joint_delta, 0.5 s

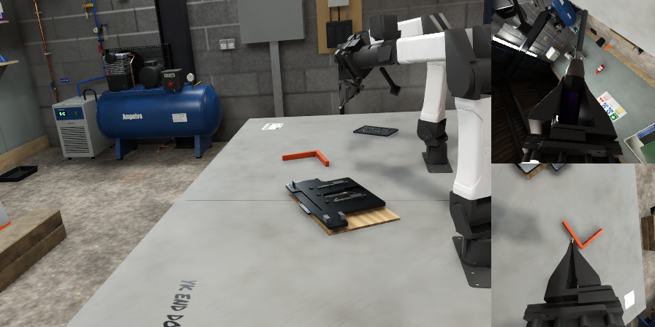R joints -31 -6 105 69 58 62, 352 -331 191, 42 37 -83, 90 -7 43, 2. L joints 61 2 95 3 105 34, 325 -141 322, 69 -71 -16, 55 65 -52, 31. Camera 276 1222 540, 25 -91 -32, -97 -23 -10

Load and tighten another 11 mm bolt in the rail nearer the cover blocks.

R583412569503416674498 L500500500497500500490
